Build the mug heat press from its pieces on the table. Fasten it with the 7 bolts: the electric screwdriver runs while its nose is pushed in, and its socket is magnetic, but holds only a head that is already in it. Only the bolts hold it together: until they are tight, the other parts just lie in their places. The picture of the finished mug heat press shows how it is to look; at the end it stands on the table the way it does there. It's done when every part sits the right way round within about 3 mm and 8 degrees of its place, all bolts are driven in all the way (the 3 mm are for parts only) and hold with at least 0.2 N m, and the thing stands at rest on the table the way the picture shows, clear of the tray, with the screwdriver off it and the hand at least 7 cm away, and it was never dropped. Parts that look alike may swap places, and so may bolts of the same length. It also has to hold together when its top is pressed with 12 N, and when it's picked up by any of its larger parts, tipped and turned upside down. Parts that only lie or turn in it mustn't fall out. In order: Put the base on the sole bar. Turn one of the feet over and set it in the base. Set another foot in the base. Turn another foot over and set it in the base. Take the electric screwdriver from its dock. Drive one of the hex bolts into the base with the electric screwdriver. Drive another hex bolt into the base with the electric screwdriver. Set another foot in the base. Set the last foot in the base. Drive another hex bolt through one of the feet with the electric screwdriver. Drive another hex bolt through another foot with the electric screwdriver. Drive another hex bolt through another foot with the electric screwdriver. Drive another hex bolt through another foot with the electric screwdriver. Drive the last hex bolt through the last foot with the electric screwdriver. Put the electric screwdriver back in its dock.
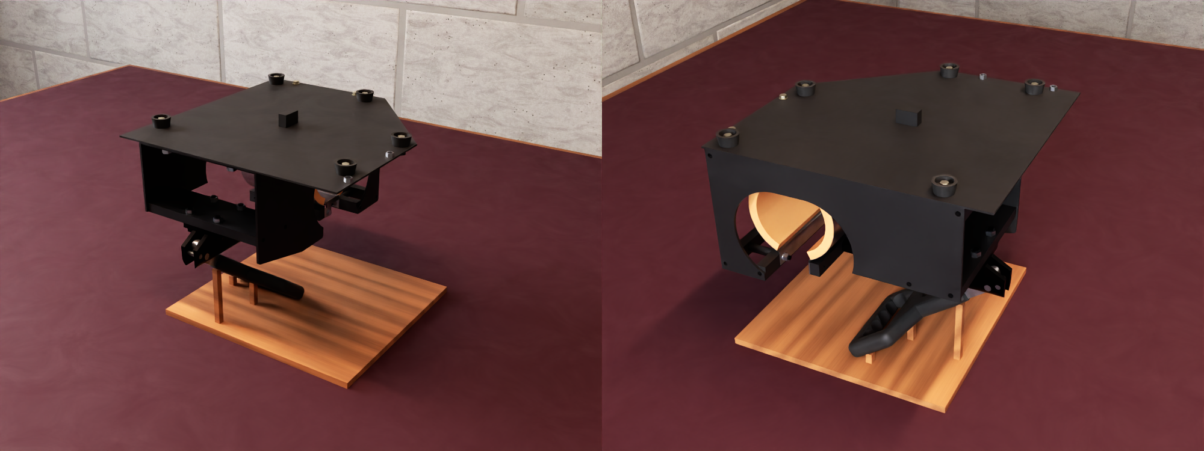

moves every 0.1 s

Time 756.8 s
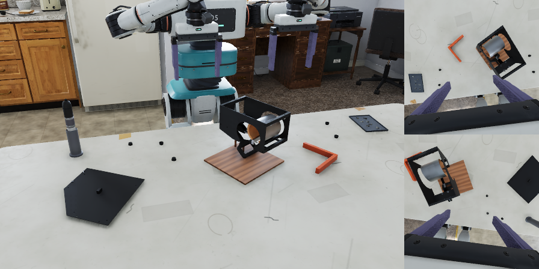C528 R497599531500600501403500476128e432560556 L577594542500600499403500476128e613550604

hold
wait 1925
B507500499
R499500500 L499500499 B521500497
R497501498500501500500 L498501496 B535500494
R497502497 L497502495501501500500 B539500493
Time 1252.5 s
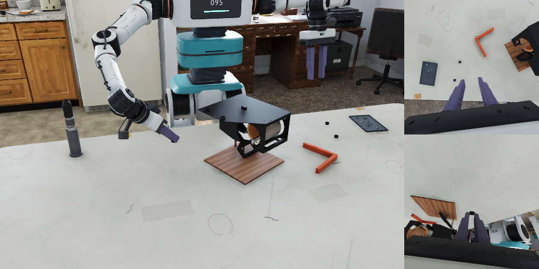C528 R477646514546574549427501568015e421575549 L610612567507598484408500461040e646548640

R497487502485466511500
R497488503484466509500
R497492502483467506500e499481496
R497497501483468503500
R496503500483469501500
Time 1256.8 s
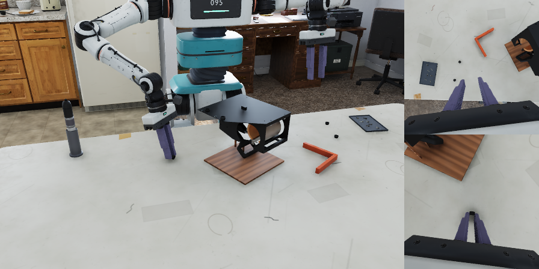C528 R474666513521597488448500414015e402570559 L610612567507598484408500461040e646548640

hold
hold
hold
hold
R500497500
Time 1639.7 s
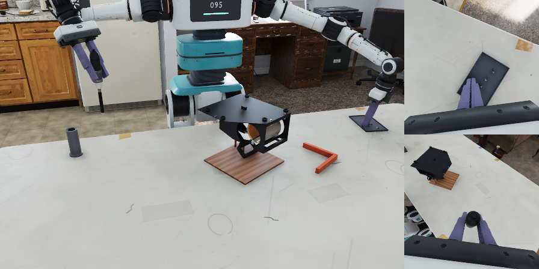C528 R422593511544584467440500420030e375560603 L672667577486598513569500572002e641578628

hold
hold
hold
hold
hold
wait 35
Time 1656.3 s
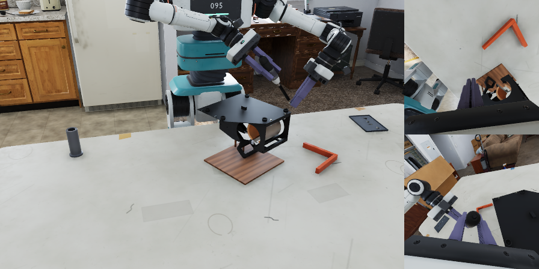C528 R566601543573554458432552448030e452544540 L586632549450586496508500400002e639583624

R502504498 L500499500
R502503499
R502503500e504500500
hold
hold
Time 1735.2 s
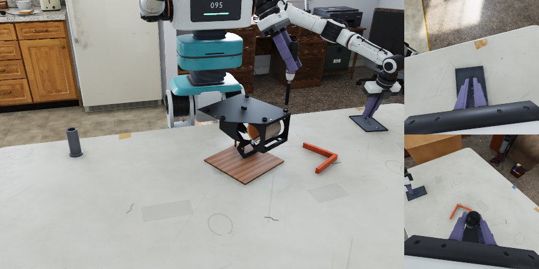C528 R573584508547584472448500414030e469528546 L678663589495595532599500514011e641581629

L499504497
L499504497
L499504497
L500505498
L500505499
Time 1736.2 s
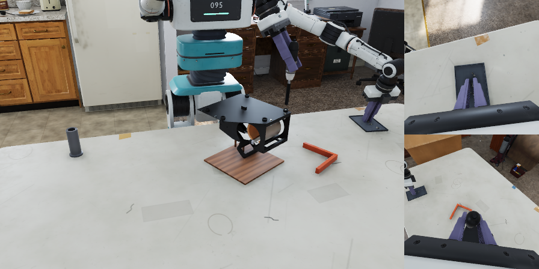C528 R573584508547584472448500414030e469528546 L678666588495595532599500514011e639583626

hold
hold
hold
hold
hold
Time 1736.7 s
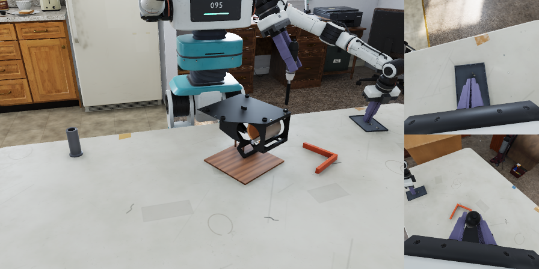C528 R573584508547584472448500414030e469528546 L678666588495595532599500514002e639583625

hold
hold
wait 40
R500498501 L500499500
R500495500 L500494500
R500490501 L498488500
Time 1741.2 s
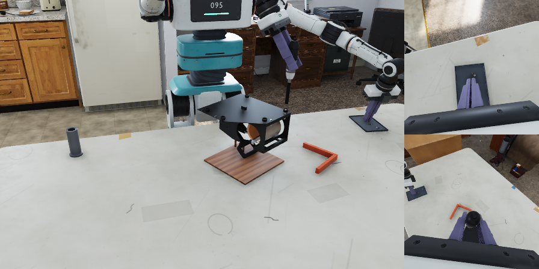C528 R573583507546584472448500414030e469528546 L678665588495595532599500514002e640582626

R500486503501501499500e501492505 L494481498499501500500
R500486507502503499500 L487477496498503500500
R499488513503506498500 L474476492498506500500e508486519
R497492517505508497500 L465477488496509500500
R494497516508511495500 L460479484494513501500
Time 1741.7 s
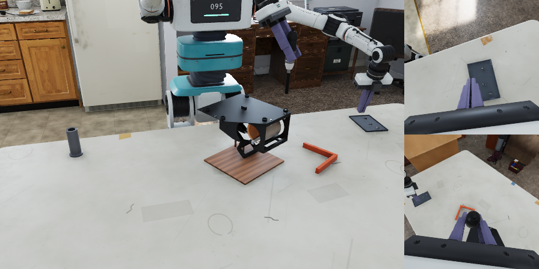C528 R572578514547584472440507421030e468523548 L665652583501596527600499502002e644576636

R492502515509514493500 L457483482492518502500
R491506514509516492500 L453485481489524503500
R490507513508516491500 L452486481487529504500
R489507514508516490500e481491501 L454486481486532506500
R488508514507516490500 L457487481486533509500
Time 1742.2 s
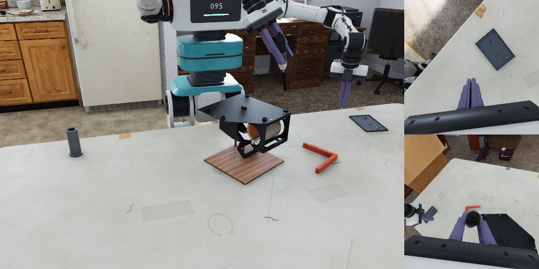C528 R567581521553579470422530445030e458519548 L640644573502600503588500452002e645570645

R487509515506516490500 L460488481487534511500
R486512518505516489500 L460487480488535512500
R486514522504517488500 L457486479489534513500
R489516527503516489500 L454486477491532513500
R494519531502514490500 L452487476493529512500
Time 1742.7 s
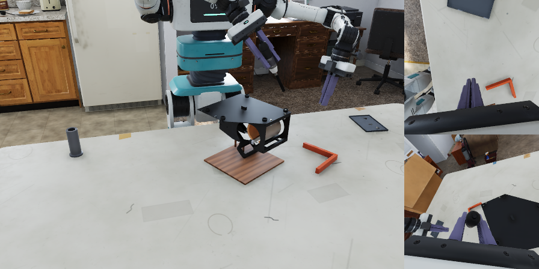C528 R560589534558570458418550472030e452515550 L616637562476597490541501409002e645570644

R498520530501512491500 L452488477495525511500
R502517525501508494500e521511495 L452488479497520509500
R505514518501504496500 L453489481499515507500
R506512509500502498500 L458492483499510505500
R506510503500501499500 L466495486499506503500
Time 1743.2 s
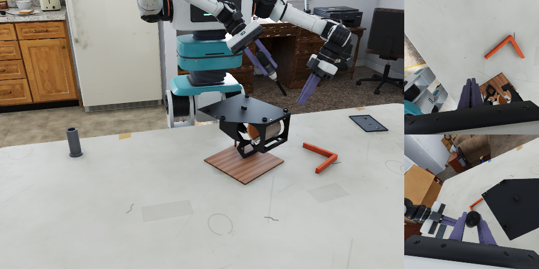C528 R562598543558565451420557481030e461521548 L591631551461592496512501401002e640581626

R506507501e509505500 L476497491
R504506501 L485498495500501501500
R502502500 L493499498
hold
hold
hold
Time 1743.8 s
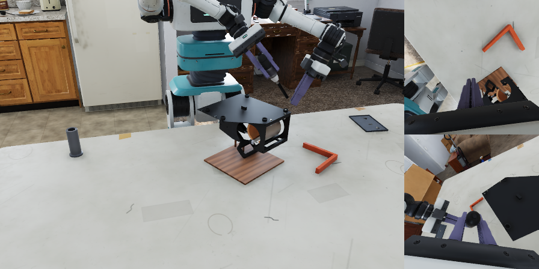C528 R563600544558565452420557481030e464523547 L586631549460591497510501400002e638584621

hold
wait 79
R501500499
R503502498
R504504498
R504504499
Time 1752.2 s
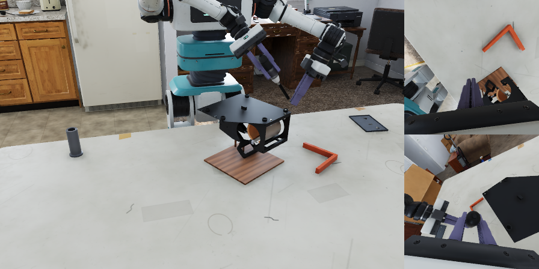C528 R564601543558565451420557481030e465524547 L586631549460591497510501400002e638584621

R503503500 L500499500
R502502500
R501501500
hold
R500500500
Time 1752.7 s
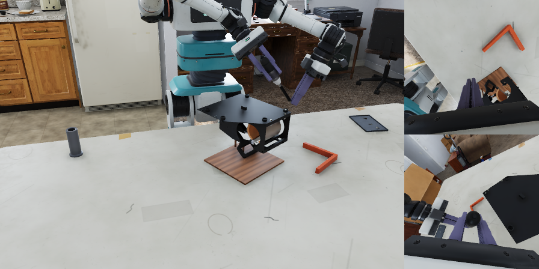C528 R565603543558565452420557481030e466525547 L586630549460591497510501400002e638584621

R501501500
hold
hold
R501500501498499499500
R501500501496496499500
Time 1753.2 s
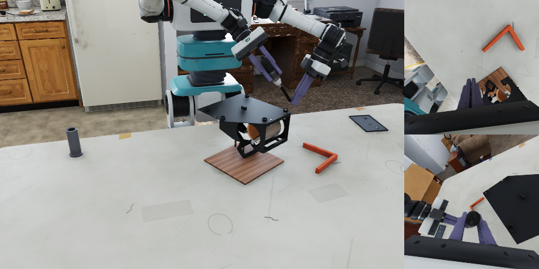C528 R566603543559564451421557480030e466526546 L586631549460592497510501400002e638584621

R501499500495494499500e497499500
R501499500496493499500
R501499500495494500500
R501499501495494500500
R501499501497495499500
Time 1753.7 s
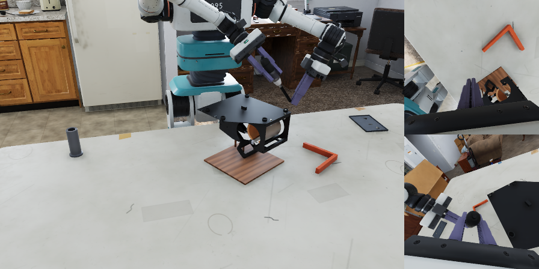C528 R566603543565560453425556465030e464526546 L586630549460591497510501400002e638584621

R500500500499498500500
hold
hold
hold
hold
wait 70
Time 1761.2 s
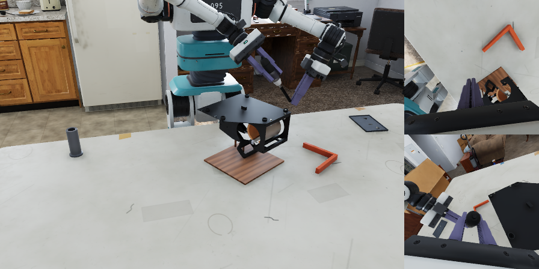C528 R566603543566559454425555463030e463526546 L586631549460591497510501400002e638584621

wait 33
L500500500500501500514
L500500500500501500509
L500500500500500500500
hold
hold
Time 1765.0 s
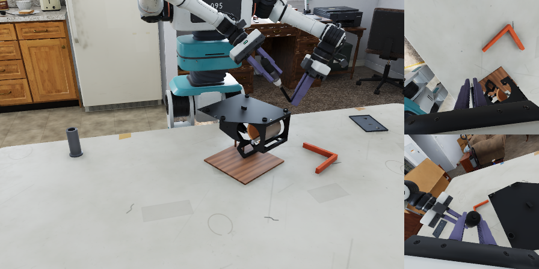C528 R566603543566559454425555463030e463526546 L586631549460591497509501400011e638584621

hold
R500498500
R498496500 L502497501
R496493500 L504492501
R494490500 L509488502500502500500
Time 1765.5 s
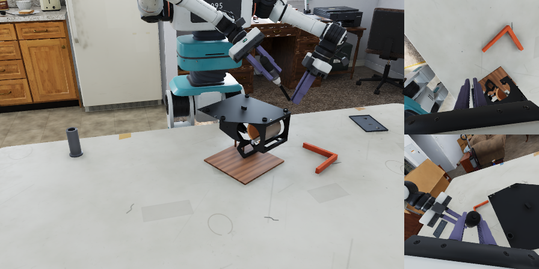C528 R565601543566559454425555464030e462525546 L587628550460591497509501400011e638583621

R492488500e490489504 L515488504500505499500
R490486498 L525491507500510498500
R487483497500500502500 L536495512500516498500
R485478496500499505500e482471515 L542501514500524496500
R483474494500498509500 L542505515499531495500
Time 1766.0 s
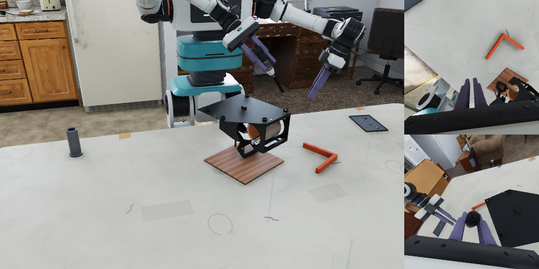C528 R558591541563563455423551463030e454516550 L605626555465593509477500403011e640579622

R483473493500498514500 L536507513498535494500e501491494
R487473495499498517500 L531507511498537494500e502486494
R491477496498497519500 L527507510497537494500
R492482495497496520500 L524506509496537495500e503489500
R489488496496496519500 L522506508496537496500
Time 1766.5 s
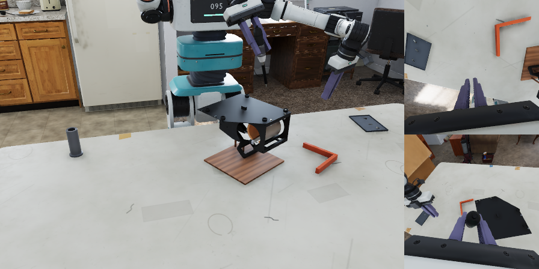C528 R552579539541580456412521457030e454499564 L621629561485597521420500440011e641573620

R485492498495496518500 L521506508495536497500
R482497497495497514500e505493507 L519506509495536498500
R481503496497498509500 L518505509494537498500
R485509496498499505500 L518506507494536499500
R491512498 L518506507494536500500
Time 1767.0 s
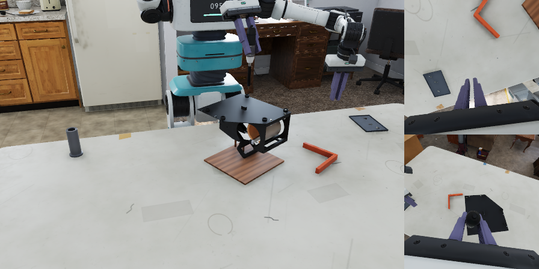C528 R544580537527584452412501452030e455497566 L630632565500599516400500499011e643571627

R496513500499500501500 L519507506494536501500
R499510500500500501500 L519508506494536501500
R500506500 L519509506495537502500
L520508506496537503500
L520508507496536504500
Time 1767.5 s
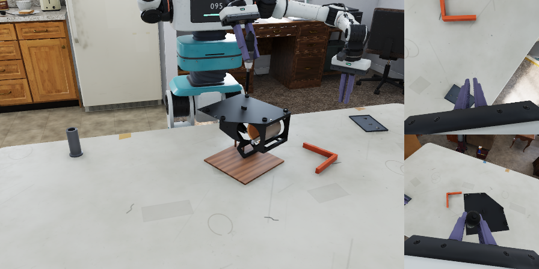C528 R543584537526584452412500452030e457498565 L642637568503600503427500569011e646567640

R500499501 L520508508496536504500
L520509508496537505500
L522510508497537505500
L524510508498536505500
L525511508499536505500
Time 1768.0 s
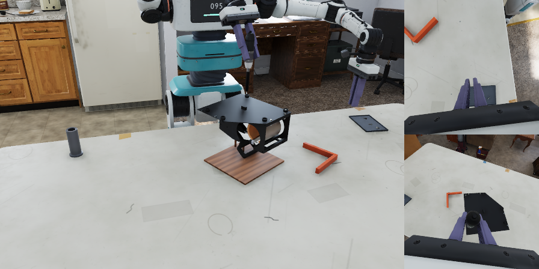C528 R543584537526584452412500452030e457498565 L654642573493600499488500599011e646564647

L527513509500537506500
L530516512501537506500
L533522514501533504500
L534528515501529503500
L529529512501522502500
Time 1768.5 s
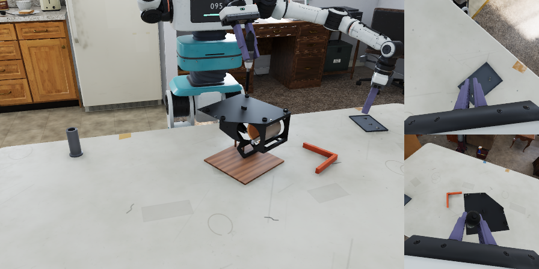C528 R543584537526584452412500452030e457498565 L671654580485598508548500588011e645570639

L522527508501514501500
L513522503501507500500
L505516500500503499500
L501509499e500500498
hold
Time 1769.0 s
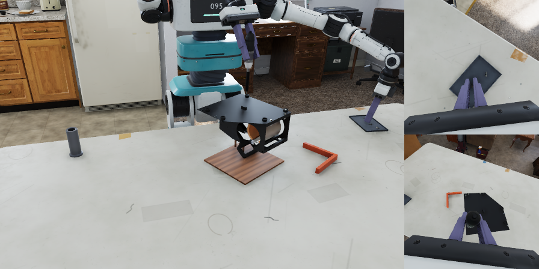C528 R543584537526584452412500452030e457498565 L676664581485598511556500583011e643576632

hold
hold
hold
hold
hold
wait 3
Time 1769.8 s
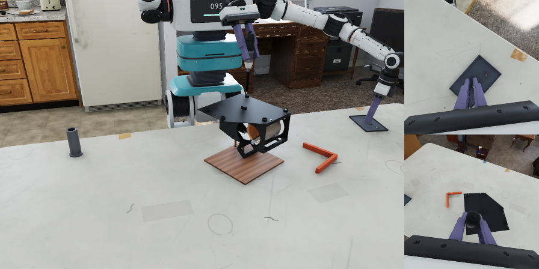C528 R543584537526584452412500452030e457498565 L676663581485598510556500583011e643575632

hold
hold
hold
hold
hold
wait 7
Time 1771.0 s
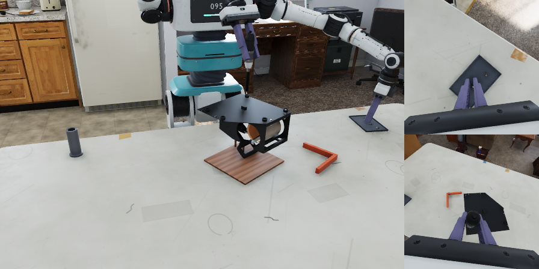C528 R543584537526584452412500452030e457498565 L676663581485598510556500583011e643575632

hold
hold
hold
hold
hold
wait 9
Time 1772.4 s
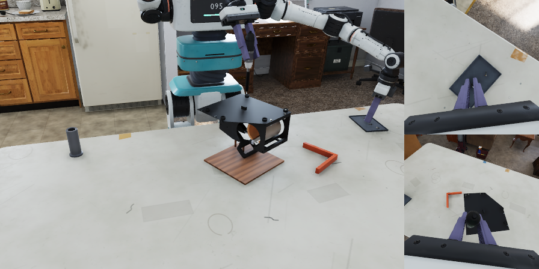C528 R543584537526584452412500452030e457498565 L676663581485598510556500583011e643575632

hold
hold
hold
hold
hold
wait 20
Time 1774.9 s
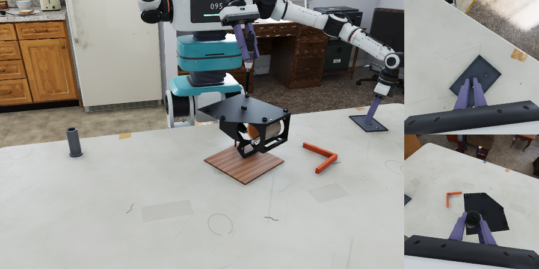C528 R543584537526584452412500452030e457498565 L676663581485598510556500583011e643575632

hold
hold
hold
hold
hold
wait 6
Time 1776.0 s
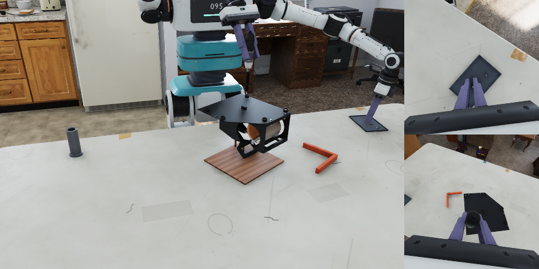C528 R543584537526584452412500452030e457498565 L676663581485598510556500583011e643575632

hold
hold
hold
hold
hold
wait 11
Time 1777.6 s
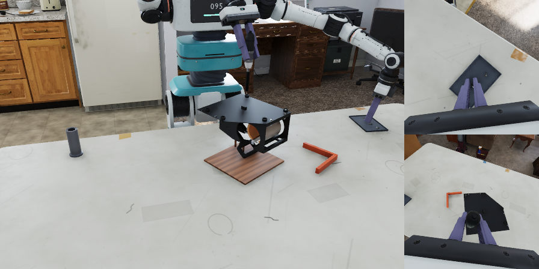C528 R543584537526584452412500452030e457498565 L676663581485598510556500583011e643575632

hold
hold
hold
hold
hold
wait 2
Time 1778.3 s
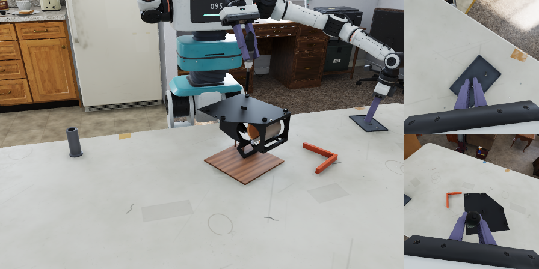C528 R543584537526584452412500452030e457498565 L676663581485598510556500583011e643575632

hold
hold
hold
hold
hold
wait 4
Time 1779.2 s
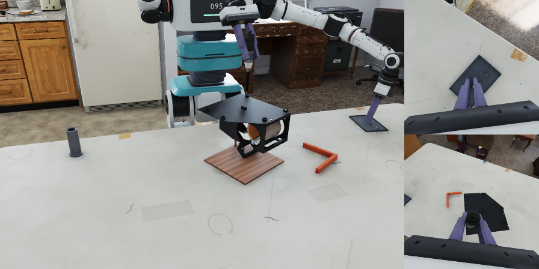C528 R543584537526584452412500452030e457498565 L676663581485598510556500583011e643575632

hold
hold
hold
hold
hold
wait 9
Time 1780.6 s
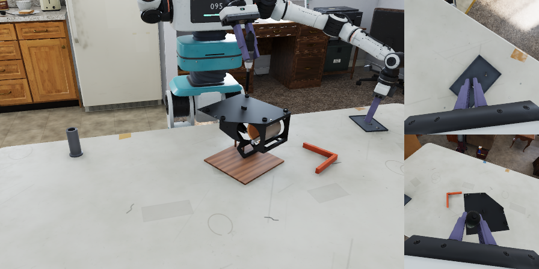C528 R543584537526584452412500452030e457498565 L676663581485598510556500583011e643575632

hold
hold
hold
hold
hold
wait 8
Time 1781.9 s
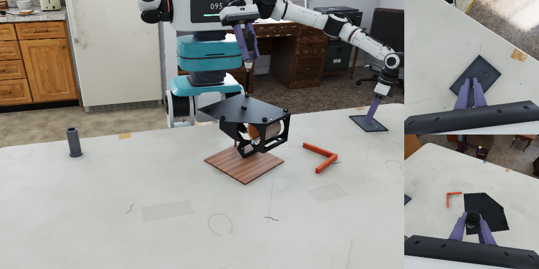C528 R543584537526584452412500452030e457498565 L676663581485598510556500583011e643575632

hold
hold
hold
hold
hold
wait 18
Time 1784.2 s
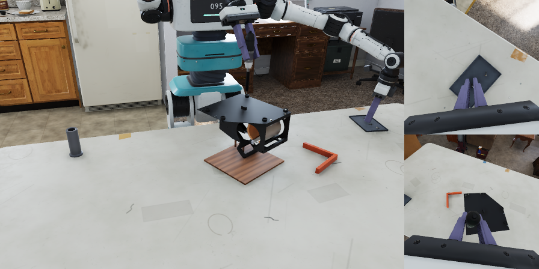C528 R543584537526584452412500452030e457498565 L676663581485598510556500583011e643575632

hold
hold
hold
hold
hold
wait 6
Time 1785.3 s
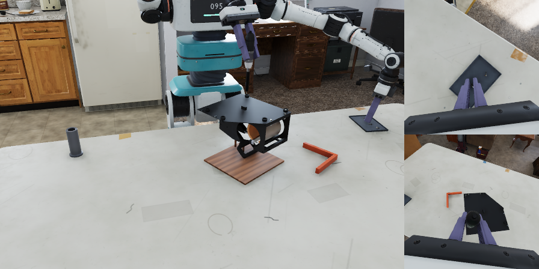C528 R543584537526584452412500452030e457498565 L676663581485598510556500583011e643575632

hold
hold
hold
hold
hold
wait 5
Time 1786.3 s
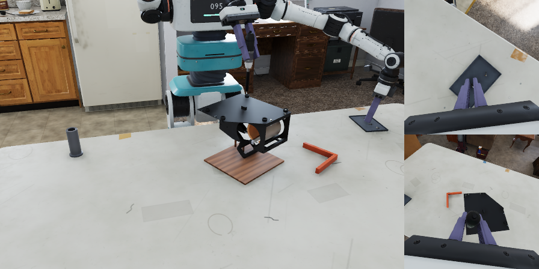C528 R543584537526584452412500452030e457498565 L676663581485598510556500583011e643575632

hold
hold
hold
hold
hold
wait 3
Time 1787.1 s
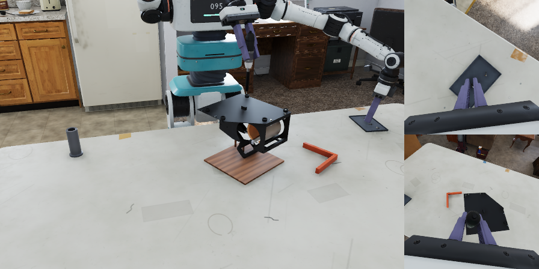C528 R543584537526584452412500452030e457498565 L676663581485598510556500583011e643575632

hold
hold
hold
hold
hold
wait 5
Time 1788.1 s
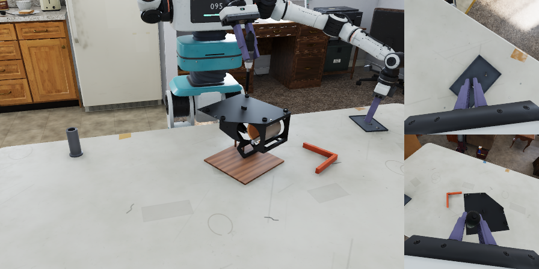C528 R543584537526584452412500452030e457498565 L676663581485598510556500583011e643575632

hold
hold
hold
hold
hold
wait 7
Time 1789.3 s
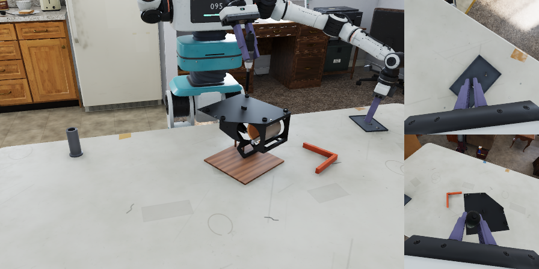C528 R543584537526584452412500452030e457498565 L676663581485598510556500583011e643575632

hold
hold
hold
hold
hold
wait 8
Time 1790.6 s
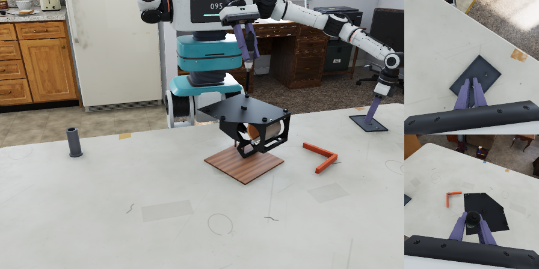C528 R543584537526584452412500452030e457498565 L676663581485598510556500583011e643575632

hold
hold
hold
hold
hold
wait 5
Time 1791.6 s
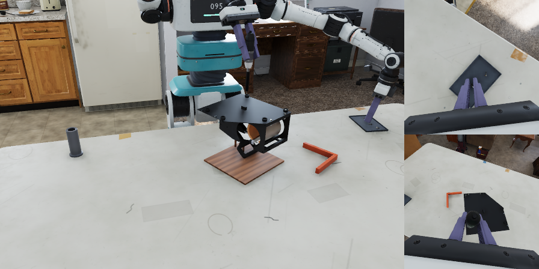C528 R543584537526584452412500452030e457498565 L676663581485598510556500583011e643575632

hold
hold
hold
hold
hold
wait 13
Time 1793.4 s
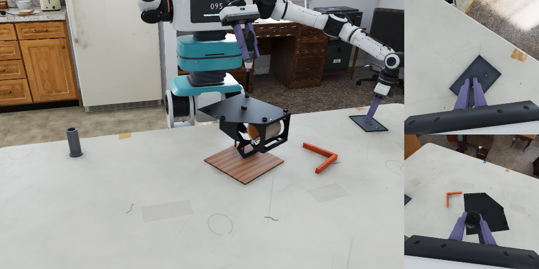C528 R543584537526584452412500452030e457498565 L676663581485598510556500583011e643575632

hold
hold
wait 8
R501500501
R501501502
R501502502
